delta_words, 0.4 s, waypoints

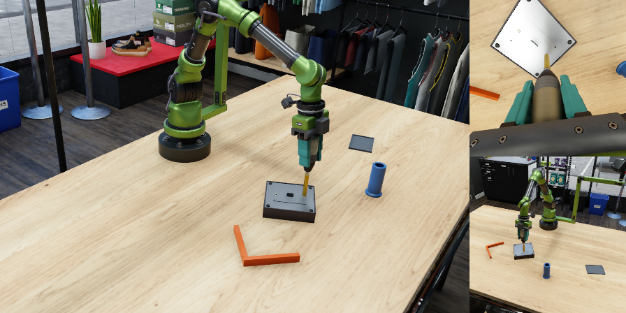R 224 577 1074, 10 99 -10, 69 0 72, 38. Camera 732, 2 48 88, 100 -5 0

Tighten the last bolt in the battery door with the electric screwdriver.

R down 2 tipaway 0 close 38
